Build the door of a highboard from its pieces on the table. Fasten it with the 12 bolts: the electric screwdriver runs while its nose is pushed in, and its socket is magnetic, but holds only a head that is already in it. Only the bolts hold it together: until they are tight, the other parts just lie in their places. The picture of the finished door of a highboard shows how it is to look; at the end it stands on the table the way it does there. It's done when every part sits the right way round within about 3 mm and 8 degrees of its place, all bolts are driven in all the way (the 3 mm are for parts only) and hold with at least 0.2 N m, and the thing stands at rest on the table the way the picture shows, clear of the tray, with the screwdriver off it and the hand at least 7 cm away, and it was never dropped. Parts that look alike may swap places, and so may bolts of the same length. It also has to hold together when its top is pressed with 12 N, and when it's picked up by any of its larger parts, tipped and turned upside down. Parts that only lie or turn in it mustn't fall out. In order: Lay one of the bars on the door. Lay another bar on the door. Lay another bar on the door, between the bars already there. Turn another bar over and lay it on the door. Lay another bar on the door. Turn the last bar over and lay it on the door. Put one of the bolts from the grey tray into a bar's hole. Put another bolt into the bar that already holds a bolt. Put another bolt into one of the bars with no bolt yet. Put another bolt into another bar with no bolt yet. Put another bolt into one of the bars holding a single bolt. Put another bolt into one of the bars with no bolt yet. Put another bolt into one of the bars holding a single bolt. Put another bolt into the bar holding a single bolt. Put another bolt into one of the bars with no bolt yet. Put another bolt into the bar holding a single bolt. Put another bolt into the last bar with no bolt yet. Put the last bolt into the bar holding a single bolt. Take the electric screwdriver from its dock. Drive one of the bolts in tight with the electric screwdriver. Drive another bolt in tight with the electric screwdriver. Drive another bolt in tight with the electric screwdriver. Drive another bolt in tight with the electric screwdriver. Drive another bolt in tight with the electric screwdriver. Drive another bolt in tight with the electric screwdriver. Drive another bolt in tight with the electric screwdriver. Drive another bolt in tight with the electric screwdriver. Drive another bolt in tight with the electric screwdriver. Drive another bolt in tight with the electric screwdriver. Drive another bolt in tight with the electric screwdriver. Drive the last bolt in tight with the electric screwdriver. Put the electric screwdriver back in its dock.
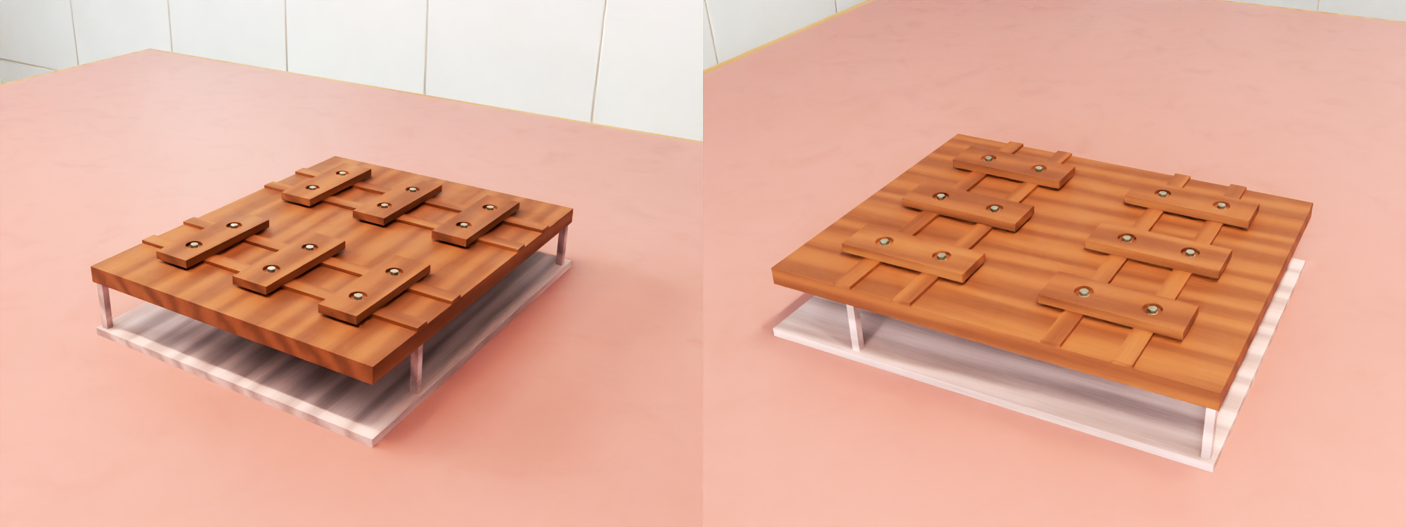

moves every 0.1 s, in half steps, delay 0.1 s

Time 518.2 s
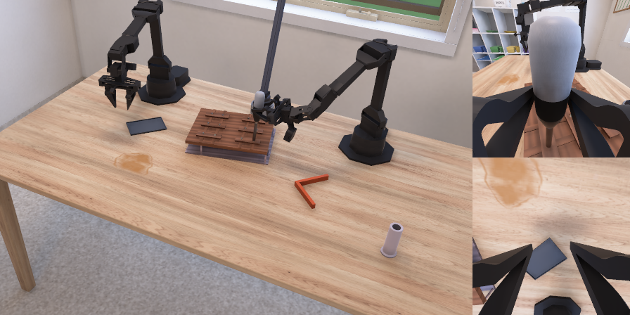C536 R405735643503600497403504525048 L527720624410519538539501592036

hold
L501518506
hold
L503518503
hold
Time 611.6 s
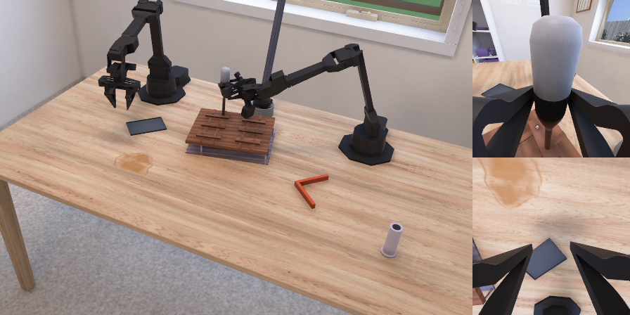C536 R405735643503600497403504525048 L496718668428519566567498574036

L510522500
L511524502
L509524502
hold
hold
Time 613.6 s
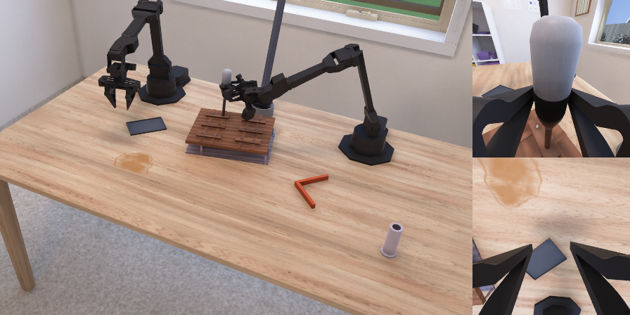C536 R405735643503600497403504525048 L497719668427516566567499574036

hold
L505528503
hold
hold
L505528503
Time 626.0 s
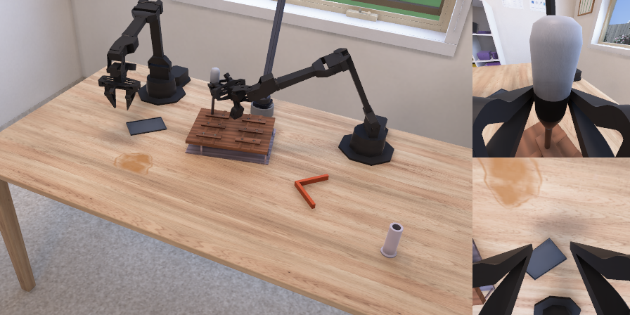C536 R405735643503600497403504525048 L485719670427516566567498574036

L505522505
hold
hold
hold
hold
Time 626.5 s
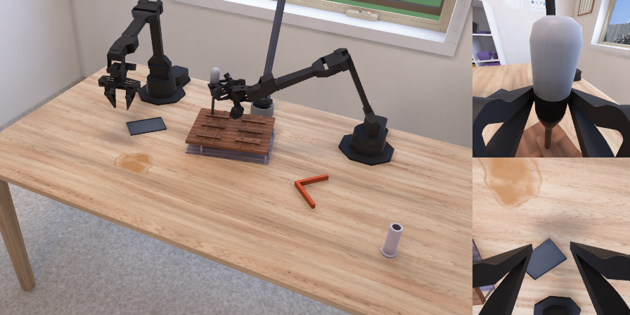C536 R405735643503600497403504525048 L486719670427516566567498574036

L505522505
hold
hold
hold
hold
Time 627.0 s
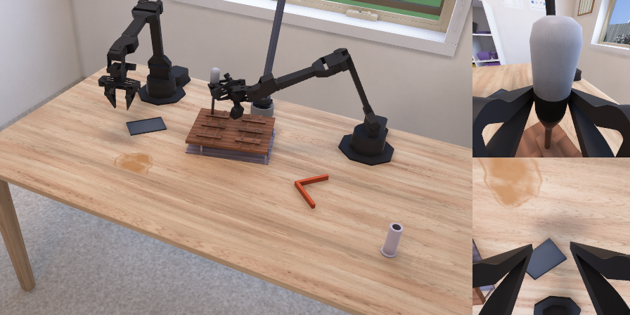C536 R405735643503600497403504525048 L486719670427516566567499574036

hold
hold
hold
hold
hold
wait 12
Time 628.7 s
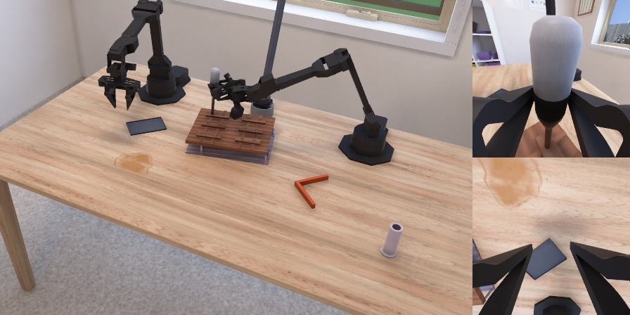C536 R405735643503600497403504525048 L486719670427516566567498574036

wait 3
L505490503498502502500
L506436499501500514500
L505404497500500518500
L505396495500500520500
L503390493500498518500
L501380487
L496370472502494518500
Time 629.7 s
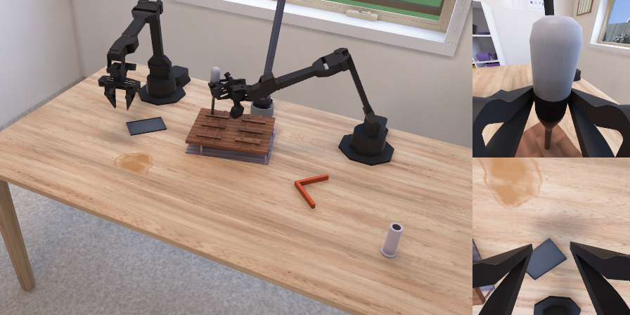C536 R405735643503600497403504525048 L486718670427516567568500574036

L492374453501490514500
L481402432500486508500
L471432416498484502500
L469452417498484502500
L474464430500486502500
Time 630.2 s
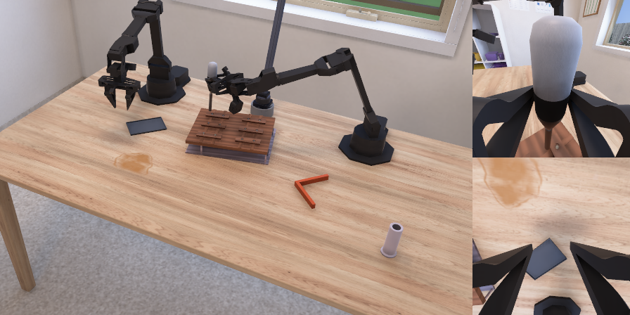C536 R405735643503600497403504525048 L483709662424517563564498577036

L483482450500490502500
L492488475500494502500
L498488490
L499484496501498504500
L502482498
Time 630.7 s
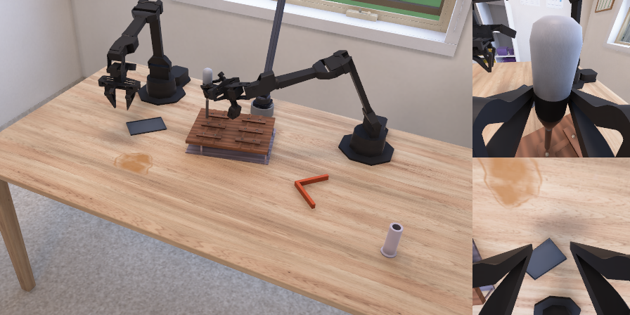C536 R405735643503600497403504525048 L480712653421520558559497581036

hold
hold
hold
hold
hold
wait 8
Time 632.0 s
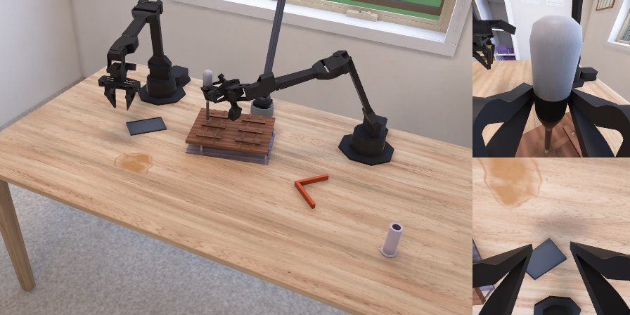C536 R405735643503600497403504525048 L480714653421521558558497581036

hold
L503470495
L507476492
L506478490
L507478492
L502472500
L501468504
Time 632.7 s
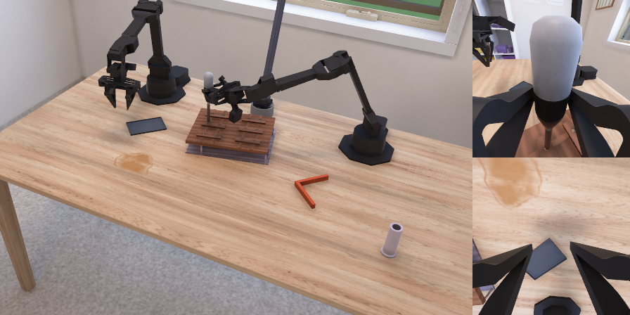C536 R405735643503600497403504525048 L481716653421522558558497581036

L501464496
L503464485
L503464485
L501464487
L498464500
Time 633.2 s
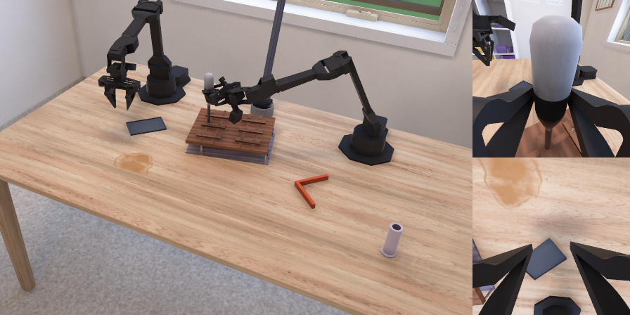C536 R405735643503600497403504525048 L481716652421521558558496581036

L495466515
hold
L498466517
L502464500
L502464483
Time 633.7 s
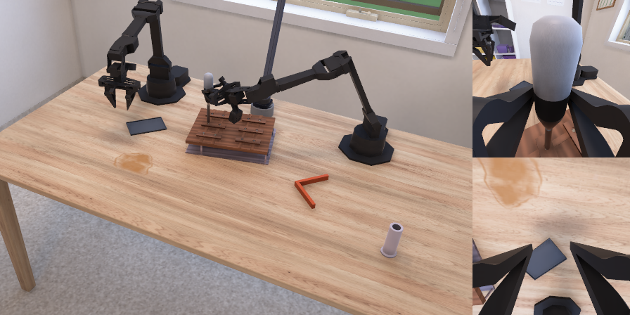C536 R405735643503600497403504525048 L481717653421522557558496581036

L504464479
L502466483
L500468500
L498468517
L498470521
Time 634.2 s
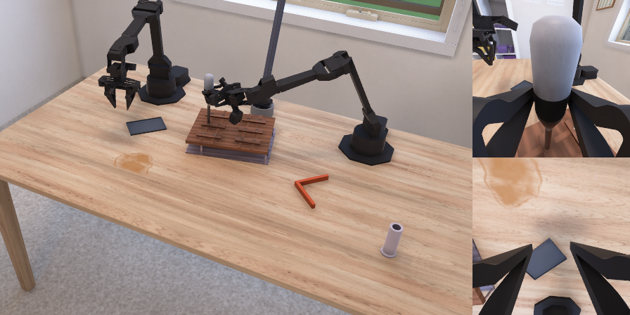C536 R405735643503600497403504525048 L481716651421521557558496581036

L500470518
L502472510
L502472500
hold
hold
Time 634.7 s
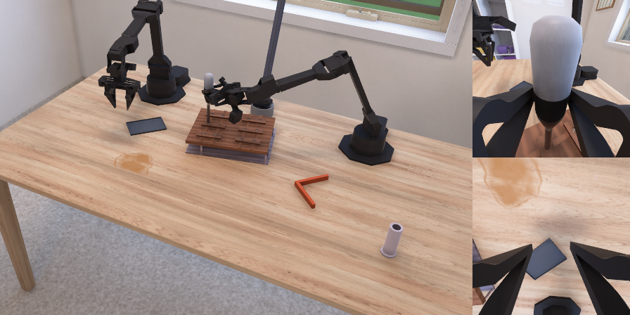C536 R405735643503600497403504525048 L481717652421521557558497581036

hold
hold
hold
L503472493
L505472485
L504472483
